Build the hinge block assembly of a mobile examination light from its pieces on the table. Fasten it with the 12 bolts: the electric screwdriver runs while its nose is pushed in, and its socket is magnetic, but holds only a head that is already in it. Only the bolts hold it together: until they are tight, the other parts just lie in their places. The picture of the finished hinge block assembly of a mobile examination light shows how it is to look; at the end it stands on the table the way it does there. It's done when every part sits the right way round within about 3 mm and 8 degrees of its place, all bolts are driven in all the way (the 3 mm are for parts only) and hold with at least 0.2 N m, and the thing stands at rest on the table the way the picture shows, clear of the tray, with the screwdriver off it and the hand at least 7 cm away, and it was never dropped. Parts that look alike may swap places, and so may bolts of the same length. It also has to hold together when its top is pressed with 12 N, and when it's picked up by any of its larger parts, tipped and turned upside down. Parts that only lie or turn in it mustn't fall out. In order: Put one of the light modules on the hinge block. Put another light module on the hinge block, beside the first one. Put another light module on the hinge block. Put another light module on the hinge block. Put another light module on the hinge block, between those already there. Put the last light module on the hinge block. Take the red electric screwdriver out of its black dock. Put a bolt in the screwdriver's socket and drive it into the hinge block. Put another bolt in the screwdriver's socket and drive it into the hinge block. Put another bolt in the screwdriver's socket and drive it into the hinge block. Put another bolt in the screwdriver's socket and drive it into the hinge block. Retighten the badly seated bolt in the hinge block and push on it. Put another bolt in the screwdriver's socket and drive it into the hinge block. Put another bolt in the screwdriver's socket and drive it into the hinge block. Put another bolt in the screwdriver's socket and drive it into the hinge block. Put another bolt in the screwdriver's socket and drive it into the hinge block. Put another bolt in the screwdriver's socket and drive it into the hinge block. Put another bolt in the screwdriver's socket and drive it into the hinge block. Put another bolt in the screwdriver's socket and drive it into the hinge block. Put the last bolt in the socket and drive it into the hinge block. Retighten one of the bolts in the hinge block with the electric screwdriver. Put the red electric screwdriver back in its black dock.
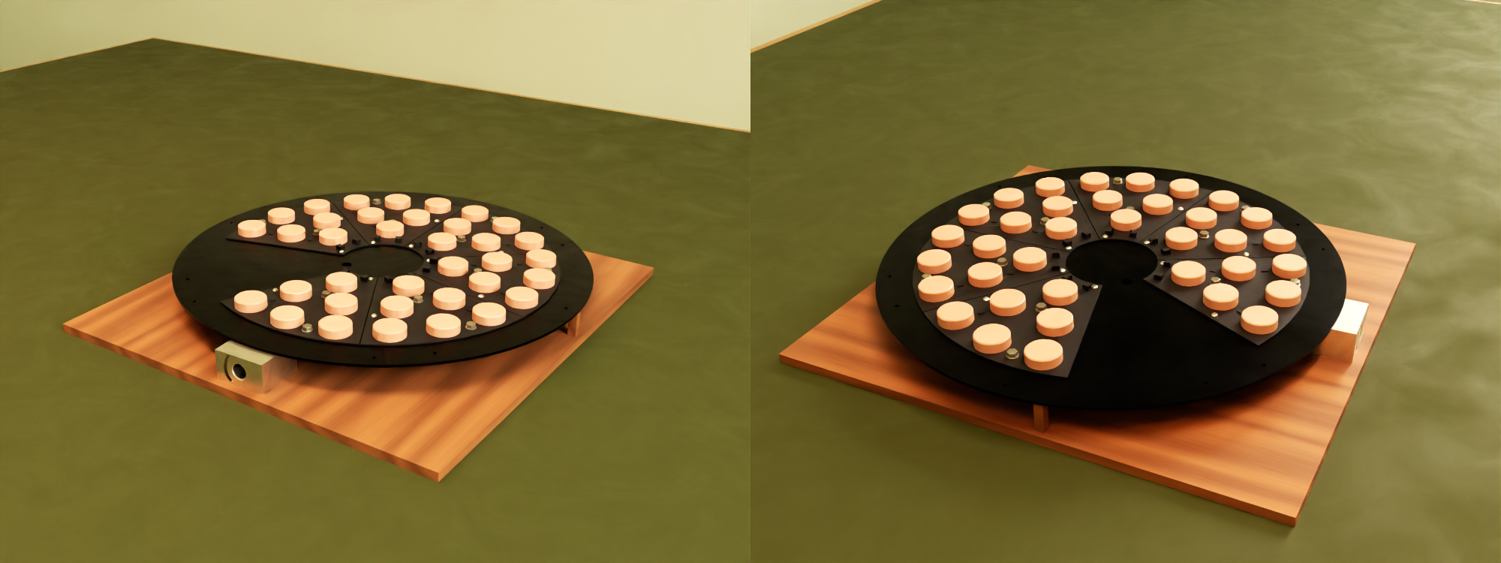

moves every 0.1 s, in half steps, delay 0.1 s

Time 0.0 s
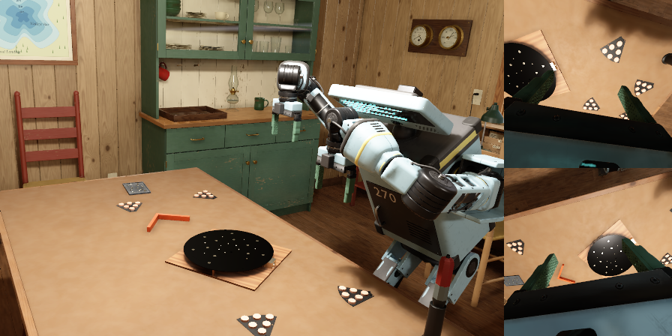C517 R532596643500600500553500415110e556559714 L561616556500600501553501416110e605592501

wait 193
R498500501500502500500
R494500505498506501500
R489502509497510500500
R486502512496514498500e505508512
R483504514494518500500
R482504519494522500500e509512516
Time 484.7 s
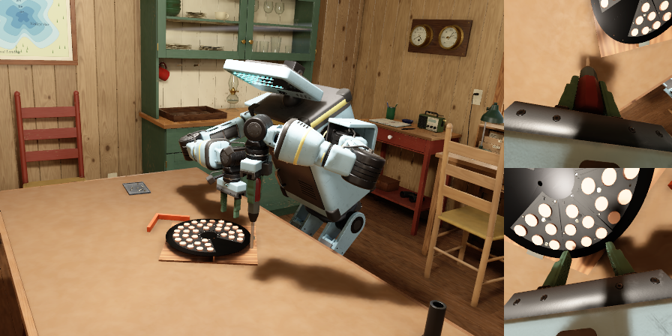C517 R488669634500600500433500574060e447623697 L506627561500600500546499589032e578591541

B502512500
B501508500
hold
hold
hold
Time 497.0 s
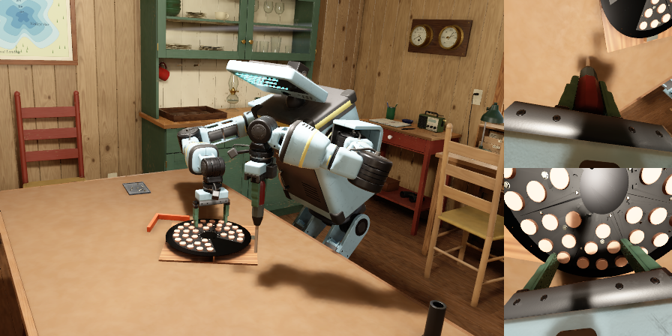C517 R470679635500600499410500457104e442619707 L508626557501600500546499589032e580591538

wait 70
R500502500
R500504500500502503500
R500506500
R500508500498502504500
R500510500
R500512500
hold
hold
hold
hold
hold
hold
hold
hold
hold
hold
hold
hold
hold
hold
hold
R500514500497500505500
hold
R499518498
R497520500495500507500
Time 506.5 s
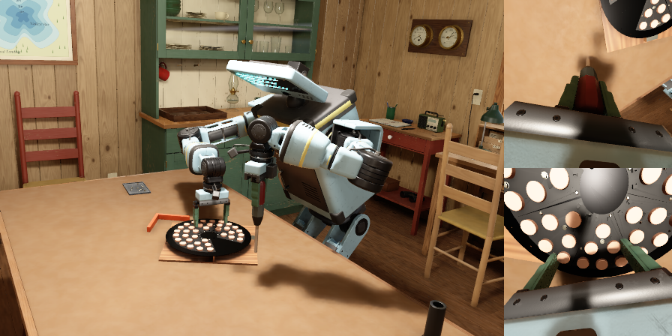C517 R470679635499600499410499457104e442619707 L508626557500600500546500589032e580591538

hold
R497522500497502508500
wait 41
R497520500
R497518500498500507500
R498516501
R498512501498500504500
R500510500500500503500
R500506500
R500504500501500502500
R500502500
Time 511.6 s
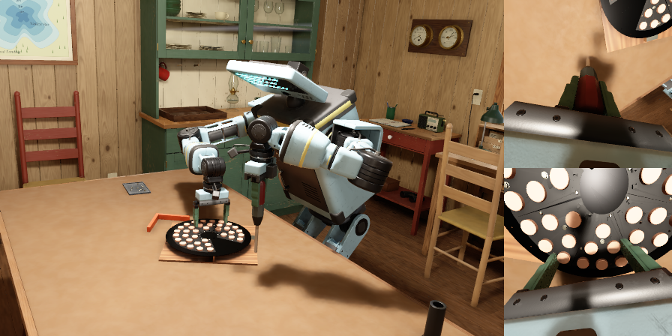C517 R470679635500600499410499457104e442619707 L508626557500600500546500589032e580591538

R501500502502500499500
R501498502502500499514
hold
hold
hold
R500498500
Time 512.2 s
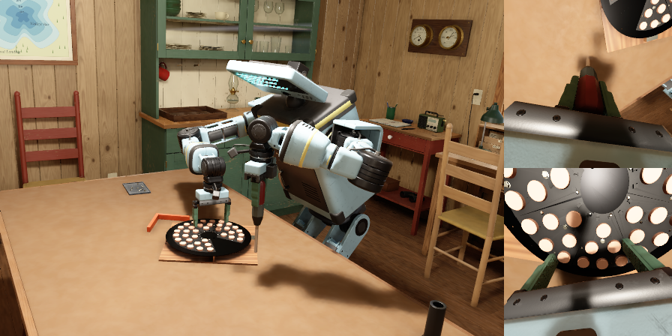C517 R470679635500600500410500457110e442619707 L508626557500600500546500589032e580591538

R500492500
R500484500
R500476500
R500476500 L498498507
R500480500 L493498517500502500500
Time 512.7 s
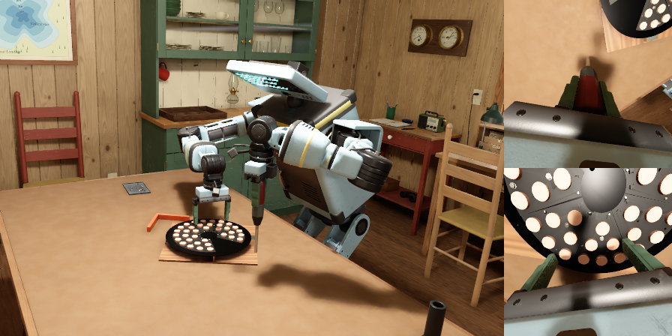C517 R470675635500600500410500457110e442617707 L508626557500600500546500589032e579591538

R498488501 L486500536497506500500
R498492501 L479502555496508498500
R498490501497500500500 L471502573496510498500
R500482503493502498500 L464500587496510498500e431478515
R499476508483502493487e489492542 L461500595494512500500e425466523
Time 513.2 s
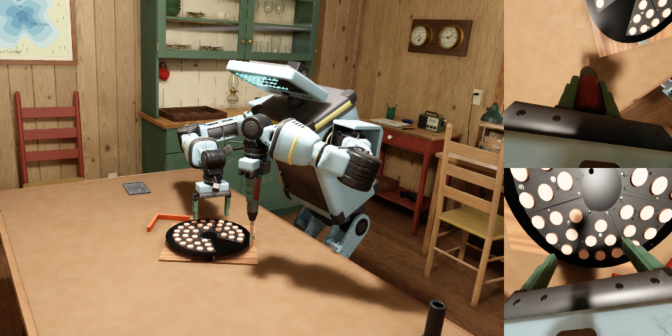C517 R470671635500600498410499457110e441616708 L503627571501600497552502585032e567589540

R499474517470500487500 L462500597493512498500
R497474524456502480472 L464500598494512500500
R499486533445502474500 L464506598495512497500e414484541
R499480535437502473481 L462500597495514497500e414470551
R500480540435502472500e538522668 L464500595496512498500
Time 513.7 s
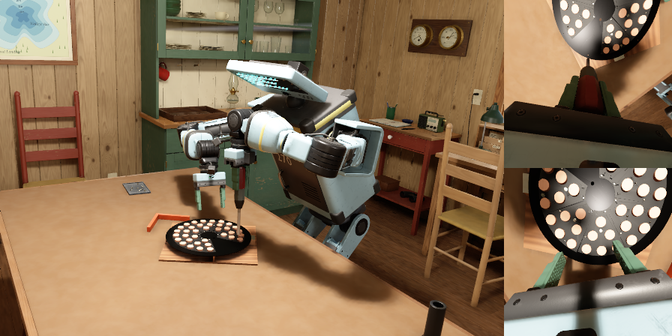C517 R470665641516591461409499459074e441621741 L492628598503600491562505578032e543583551

R499478538437502470480 L465498591496512498500
R496478535441502472500 L469502583496512498500
R498482534446502475485 L471506576496510498500e439486561
R497482530453502480500 L471502568496508498500
R497484527457502482500e547522557 L473502566496508498500
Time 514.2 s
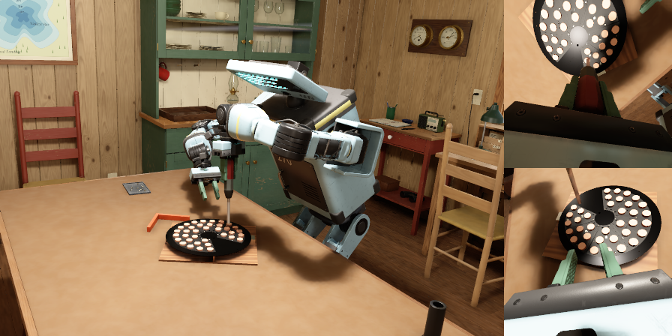C517 R470659651533551421408499461034e455622773 L483629621504599486570507571032e525579568

R493486522466502485496 L476506558497508500500
R495492518474502488500 L480516547497506500500
R498494510482500492500 L487522530499504498500e478504530
L495528512
L498524501
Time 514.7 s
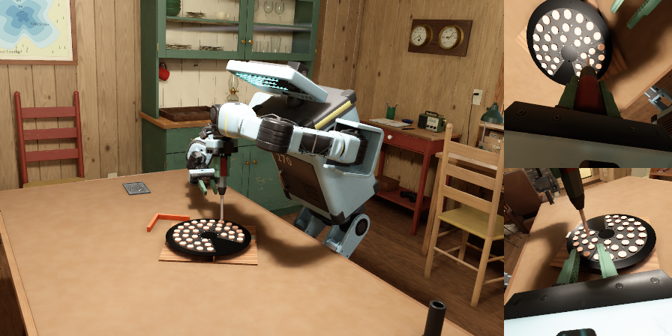C517 R468656656536526410407499463030e463627780 L478633634504599483574508567032e517580578

L502518496
L500506497
hold
hold
hold
hold
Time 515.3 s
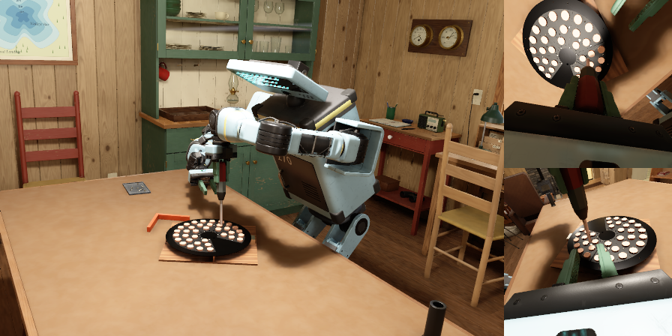C517 R468656656536526410407500463030e463627780 L478637634504599484574508567032e517582578

L501498502
hold
hold
L500498500
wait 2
L500500500
L500504500
L503506500
L503506500
L502506499
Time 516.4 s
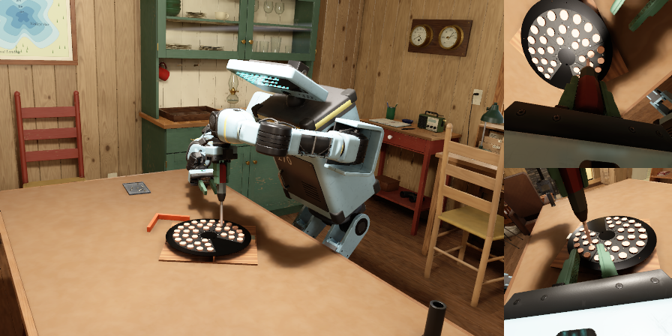C517 R468656656536526410407500463030e463627780 L478639634504599484574508567032e517583578

L502506499
L500506500
L500504500
L500502500
L500502500
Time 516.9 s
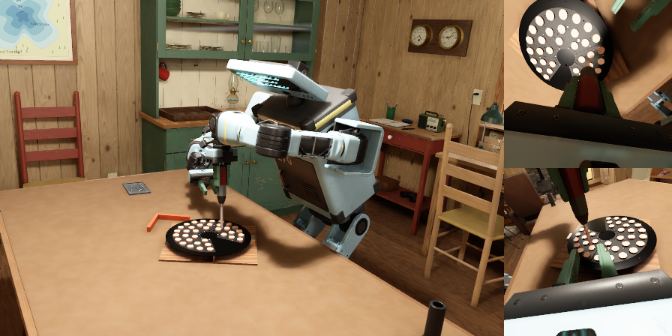C517 R468656656536526410407499463030e463627780 L479640634504599484574508567032e517584577

L500498500
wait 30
L500500500
hold
L500504500
L502506499
L502508499500502500500
L500508497
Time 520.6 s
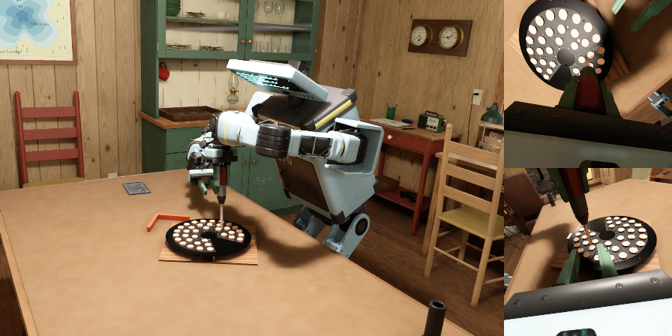C517 R468656656536526410407499463030e463627780 L479641634504599483574508567032e517584577

L500508497
L499510498500500500500
hold
L500508497
hold
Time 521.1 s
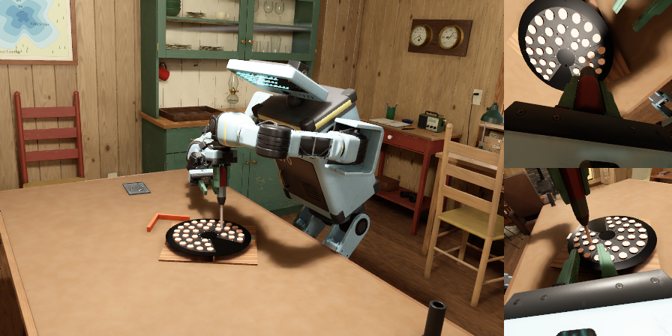C517 R469656656536526410407499463030e463627780 L478641633505598483574508567032e517584577

hold
hold
hold
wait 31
L500506500498496501500
L500508500498492501500
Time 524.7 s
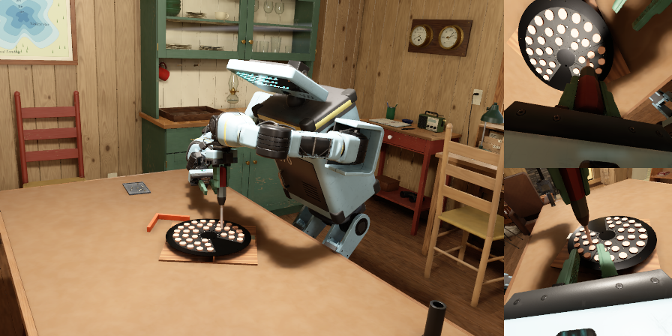C517 R468656656536526410407499463030e463627780 L479642633504598483574508567032e517584577

L499508498500486503500
L500506497498478504500
L500506497500474506500
L500506497500474506500
L500506497498474504500
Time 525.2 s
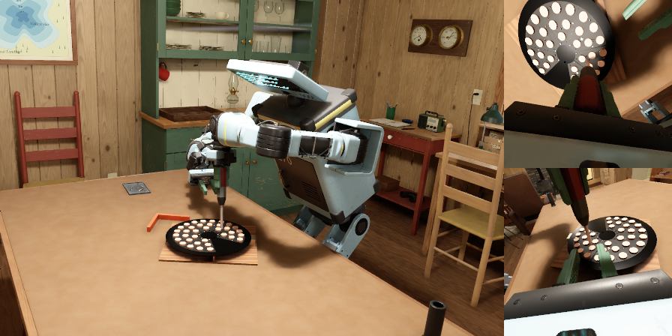C517 R468656656536526410407499463030e463627780 L479642633504598483559511580032e517584577

L499506498498474504500
L499508498498474504500
L502508499498474504500
L502506499500474506500
L500506497500474506500
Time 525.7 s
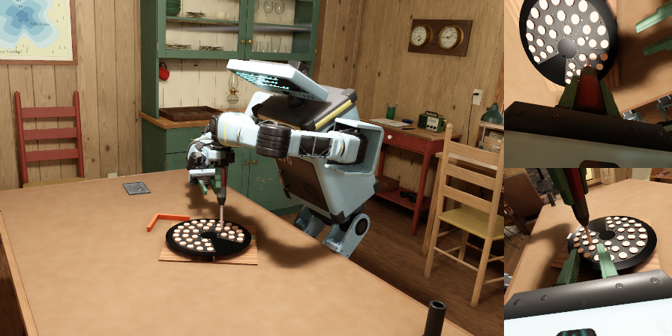C517 R468656656536526410407499463030e463627780 L479642633504598483537514592032e517584577

L499506498498472504500
L499506498498474504500
L499508498498478504500
L500508497498482504500
L500506497500488503500
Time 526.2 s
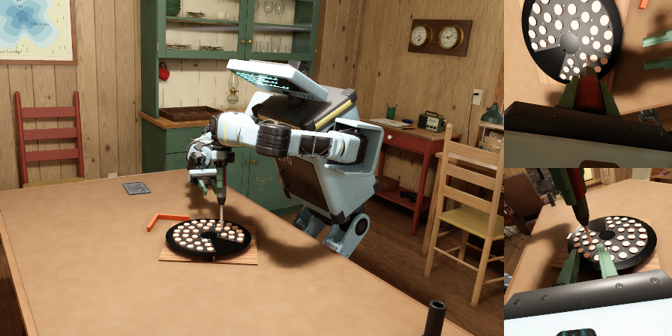C517 R468656656536526410407499463030e463627780 L479642633505598483516516597032e517583578

hold
hold
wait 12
L499508498500504500500
L500508497499510498500
L502506499500518497500
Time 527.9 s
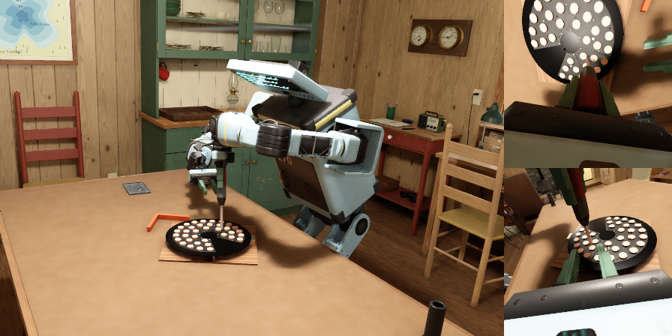C517 R468656656536526410407499463030e463627780 L478642633505598483517516597032e517583578

L500506497500522497500
L500508497502526496500
L500508497502528496500
L499506498502526496500
L499506498500526494500
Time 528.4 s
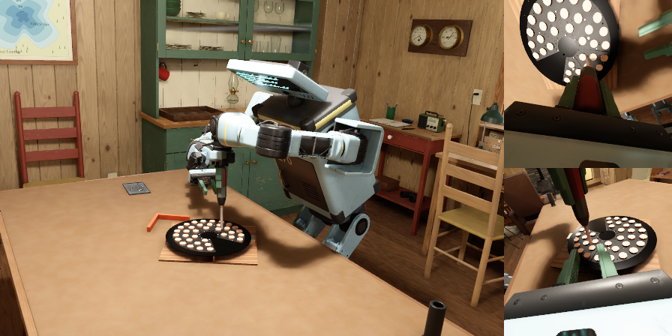C517 R469656656536526410407499463030e463627780 L479642633504598483540514591032e517584577

L500508500500528497500
L502508499500528497500
L499506498502528496500
L499508498502526496500
L499508498500522497500
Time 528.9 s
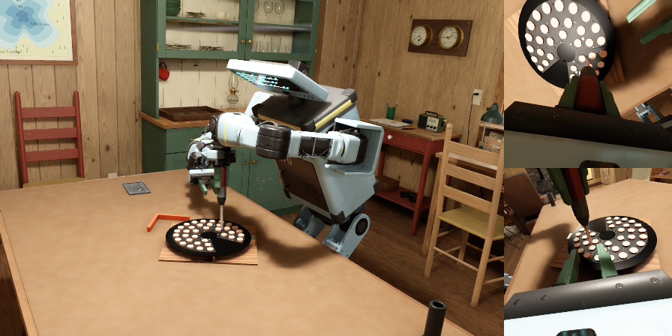C517 R468656656536526410407499463030e463627780 L479642633504598483562511578032e517585577

L499508498500518497500
L500506497502510499500
hold
hold
hold
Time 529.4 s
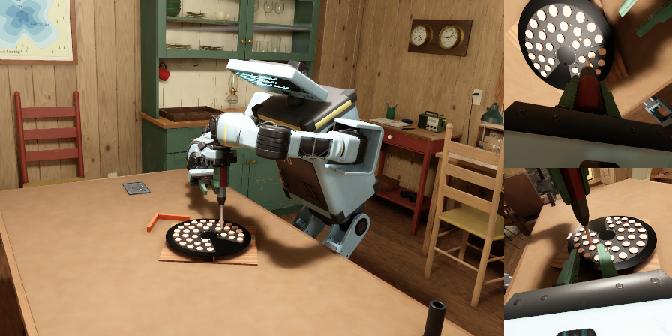C517 R468656656536526410407499463030e463627780 L479642633504598483568509573032e517585577

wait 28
L500506500
L500504500
L500502500
L500500500
L500500500
hold
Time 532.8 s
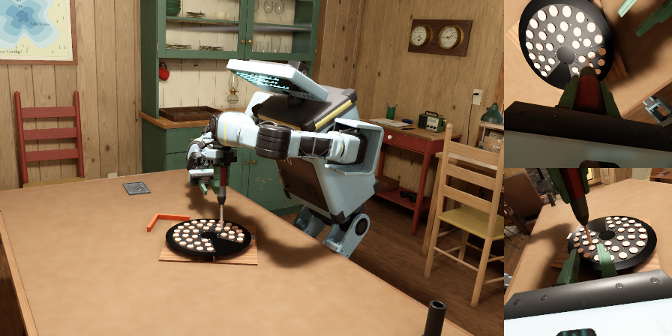C517 R468656656536526410407499463030e463627780 L479641634504598483568510573032e517584577

L500502500
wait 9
L499502498500482503500
L499502498498456507500e502492499
L500502500498432513500
L500502500495414515500
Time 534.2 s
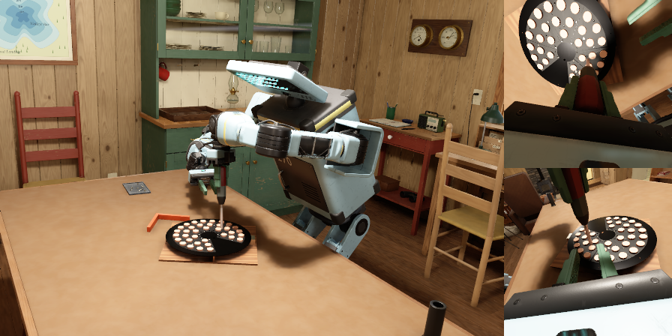C517 R469656656536526410407500463030e462628780 L478641633505598483542514590032e517583578

L500500500496406517500
L499502498496404517500
L499502498496414517500
L500502500496430514500
L500500500497456508500
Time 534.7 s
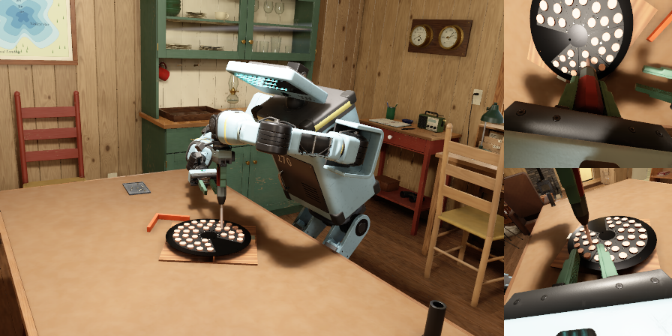C517 R468656656536526410407499463030e462628780 L479641633505598483462518591032e517581578

L499500498500482503500
hold
hold
hold
L500502500499510498500
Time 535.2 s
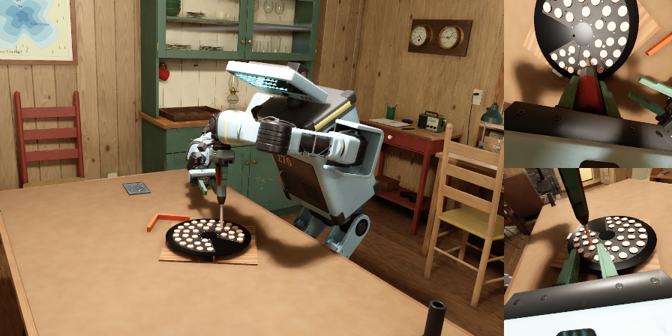C517 R468656656536526410407500463030e462628780 L478641633505598483454517587032e517581578

L500502500502530496500
L500502500502552493500
L500502500504570489500
L500500500504582486500
L499500498504586486500
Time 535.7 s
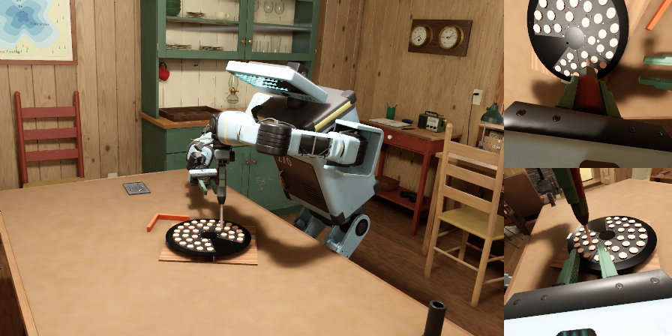C517 R468656656536526410407500463030e462628780 L478641633504598483506517598032e517583578

L499500498504578486500
L500500500502564490500
L500502500502544493500
L499502498500520497500
hold
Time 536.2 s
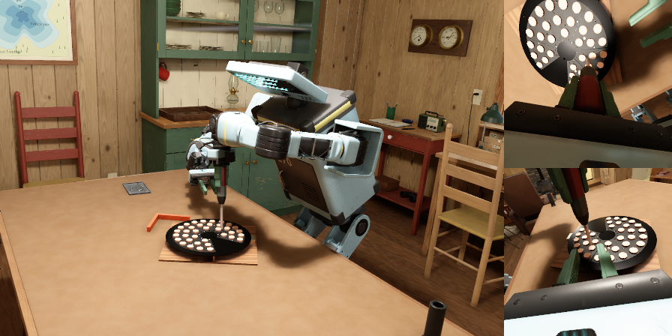C517 R468656656536526410407499463030e462628780 L478641633505598483554512583032e517585577

hold
hold
hold
hold
hold
hold
L500500500
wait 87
R502502496
R504504489500500500503
R508506479497498500500
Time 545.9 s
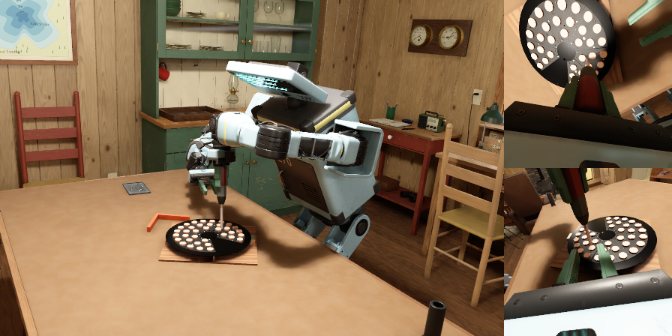C517 R469656655536526410407500463030e462629779 L478641633504598483554512583032e517585577

R513510473497498500494
R517514464497498500500
R517516459496496501500
R520518456
R520516456497496500500
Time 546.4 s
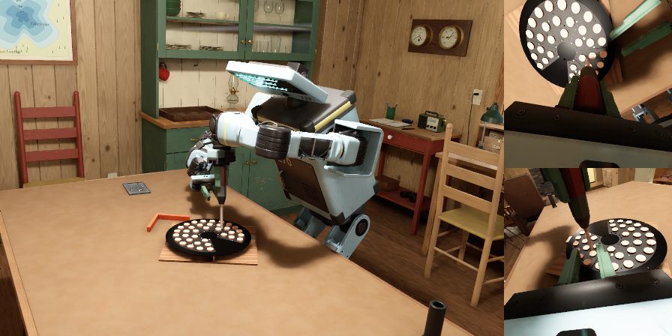C517 R473660646538523411408498460028e460637770 L478641633504598483554512583032e517585577

R517514461496496501500
R514514467497498503503
R512510477498500501500
R508506485499500498496
hold
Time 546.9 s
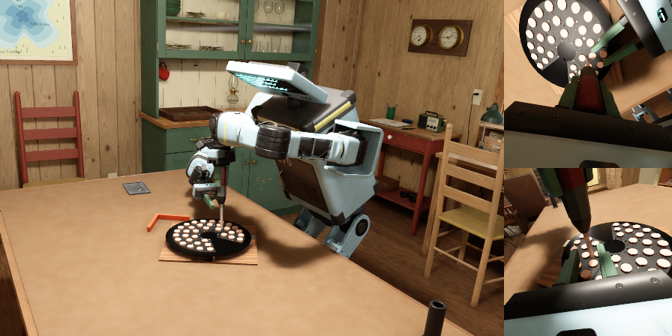C517 R477663637540521411409496458031e459643762 L478641633504598483554512583032e517585577

hold
hold
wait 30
R500500497
R503500495
R505502490 L499502498
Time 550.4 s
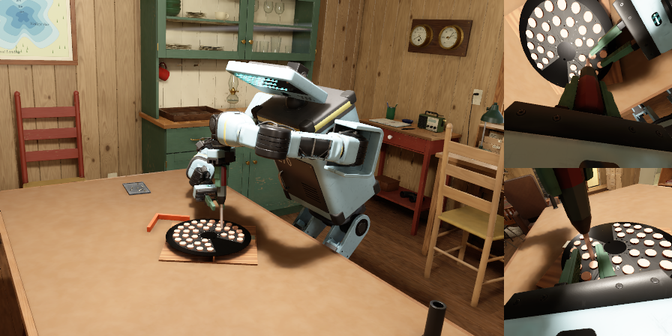C517 R477663636540521411409497458026e459643762 L478641633504598483554512583032e517585577

R505504485
R507504481
R507504481
R510504481
R510504481
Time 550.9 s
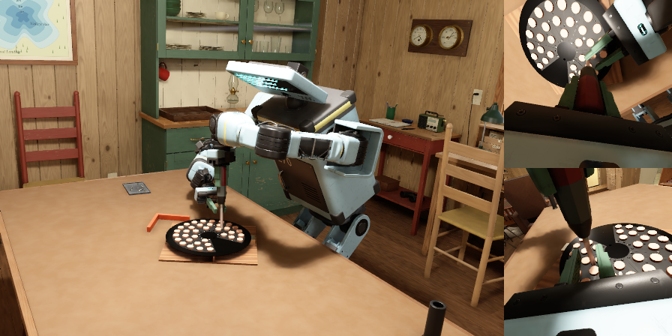C517 R479664631540521411409497458026e457644757 L478641633505598483554512583032e517585577

R508504479
R507506481
R505504485
R505502490
hold
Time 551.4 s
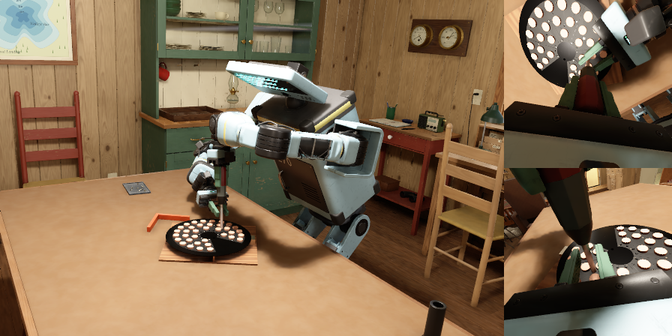C517 R481665627540521411409497458026e456646752 L478641633505598483554512583032e517585577

hold
R500500500
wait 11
R499500498500500500474
hold
R500500500
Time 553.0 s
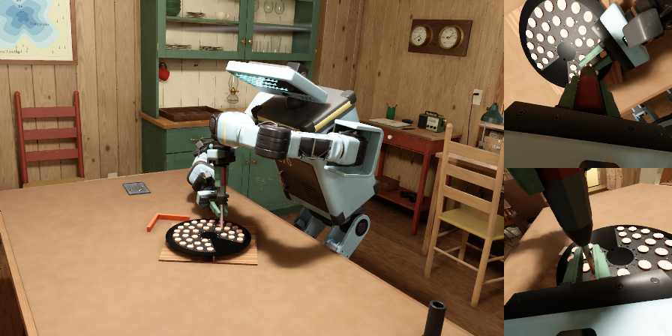C517 R481665626540521411409497458010e456646752 L478641633504598483554512583032e517585577

hold
hold
L499502498500502500500
hold
hold
hold
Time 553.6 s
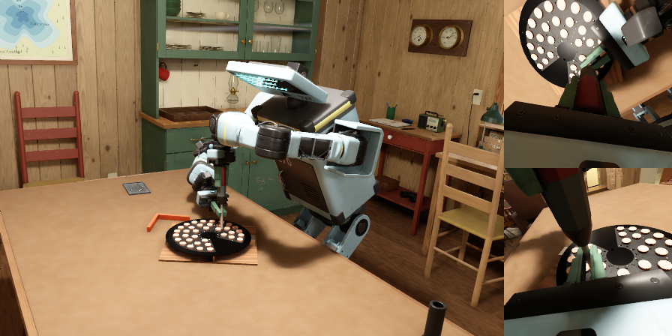C517 R481665626540521411409497458009e456646752 L478641633504598483555512583032e517585577

hold
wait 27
R500502500500498503500
hold
R499504498
hold
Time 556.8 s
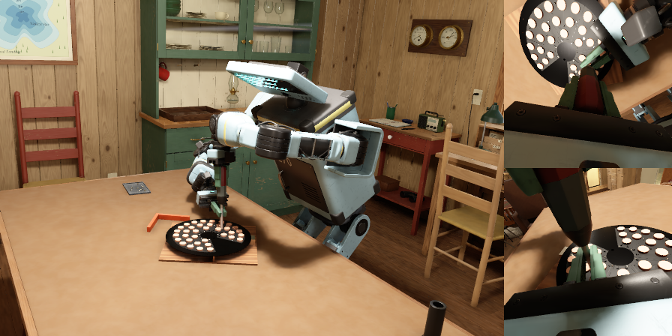C517 R481665626541520411409497458009e457646752 L478641633504598483555512583032e517585577

hold
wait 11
R499504498500496503500
R500504500501490504500
R500504500501484504500
R500504500500480506500
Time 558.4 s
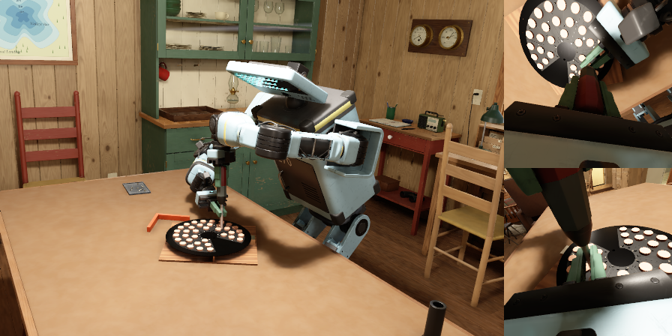C517 R481665626547521414413496451009e457647751 L478641633504598483555512583032e517585577

R500504500500482506500
R499504498500488506500
R499504498
hold
hold
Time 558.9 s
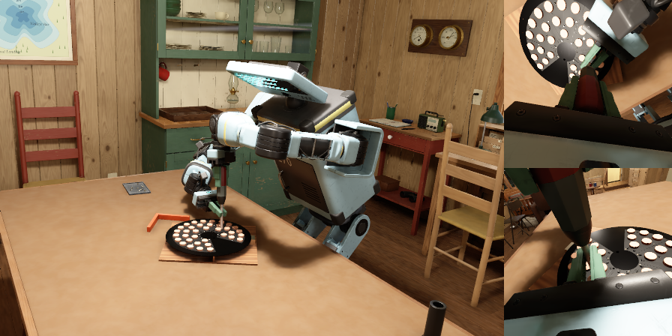C517 R482665627555522419418494443009e457648748 L478641633504598483555512583032e517585577

hold
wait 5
R499504498500496503500
R499504498498492504500
R500504500498486504500
R500504500500482506500
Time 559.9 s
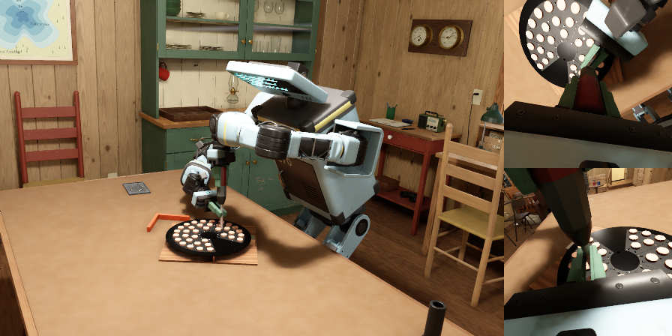C517 R482666627560522423422493438009e456648746 L478641633504598483555512583032e517585577

R500504500500482506500
R500504500498486504500
hold
hold
hold
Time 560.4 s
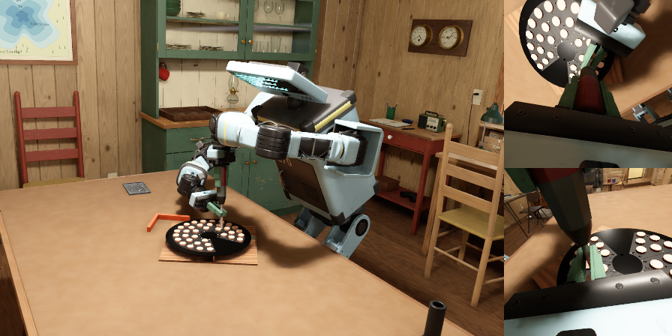C517 R482666627567523429429491430009e455648742 L478641633504598483555512583032e517585577

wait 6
R499504498500498503500
R499504498500494503500
R500504500501488504500e490492482
R502504499500482506500
R502504499500480506500
